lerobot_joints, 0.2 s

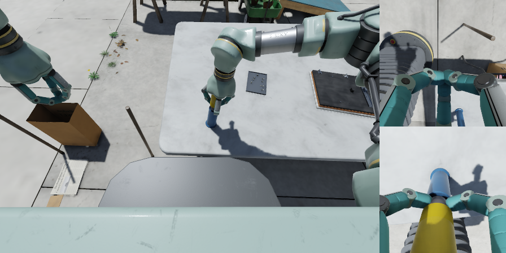R joints 96 26 -109 103 -114 86 2, 479 -99 878, 0 0 -100, -65 -76 0, 23, tips 0 -24 134, 13 5 133, -17 12 136. L joints 111 69 -97 121 -118 119 42, 386 346 1031, 0 0 -100, 87 49 0, 0, tips 0 6 143, 3 -1 141, -5 0 141. Torso joints 349. Base. Head 0 59. Camera 94 1 1368, 52 0 -85, 0 -100 0
{"right_j1.pos": 95.9, "right_j2.pos": 26.0, "right_j3.pos": -109.2, "right_j4.pos": 103.0, "right_j5.pos": -113.7, "right_j6.pos": 85.6, "right_j7.pos": 1.7, "right_grip.pos": 16, "right_thumb_x.pos": 0.0, "right_thumb_y.pos": -24.1, "right_thumb_z.pos": 134.4, "right_index_x.pos": 13.0, "right_index_y.pos": 5.4, "right_index_z.pos": 133.2, "right_middle_x.pos": -16.8, "right_middle_y.pos": 12.1, "right_middle_z.pos": 136.2, "left_j1.pos": 111.1, "left_j2.pos": 68.7, "left_j3.pos": -96.8, "left_j4.pos": 121.2, "left_j5.pos": -117.7, "left_j6.pos": 119.4, "left_j7.pos": 41.6, "left_grip.pos": 0, "left_thumb_x.pos": 0.0, "left_thumb_y.pos": 6.4, "left_thumb_z.pos": 142.9, "left_index_x.pos": 2.8, "left_index_y.pos": -0.6, "left_index_z.pos": 140.7, "left_middle_x.pos": -4.5, "left_middle_y.pos": 0.0, "left_middle_z.pos": 141.1, "t1.pos": 349.3, "forward.pos": 0.0, "left.pos": 0.0, "turn_left.pos": 0.0, "pan.pos": 0.0, "tilt.pos": 58.5}

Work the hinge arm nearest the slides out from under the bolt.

{"right_j1.pos": 95.8, "right_j2.pos": 26.0, "right_j3.pos": -109.3, "right_j4.pos": 102.9, "right_j5.pos": -113.7, "right_j6.pos": 85.5, "right_j7.pos": 1.6, "right_grip.pos": 20, "right_thumb_x.pos": 0.0, "right_thumb_y.pos": -26.1, "right_thumb_z.pos": 138.9, "right_index_x.pos": 16.5, "right_index_y.pos": 7.4, "right_index_z.pos": 133.2, "right_middle_x.pos": -20.4, "right_middle_y.pos": 13.0, "right_middle_z.pos": 135.6, "left_j1.pos": 111.1, "left_j2.pos": 68.6, "left_j3.pos": -96.8, "left_j4.pos": 121.1, "left_j5.pos": -117.7, "left_j6.pos": 119.3, "left_j7.pos": 41.5, "left_grip.pos": 5, "left_thumb_x.pos": 0.0, "left_thumb_y.pos": -5.9, "left_thumb_z.pos": 135.3, "left_index_x.pos": -12.4, "left_index_y.pos": 7.2, "left_index_z.pos": 129.5, "left_middle_x.pos": 12.3, "left_middle_y.pos": 6.4, "left_middle_z.pos": 129.7, "t1.pos": 349.2, "forward.pos": 0.0, "left.pos": -0.1, "turn_left.pos": 0.0, "pan.pos": 0.0, "tilt.pos": 58.5}
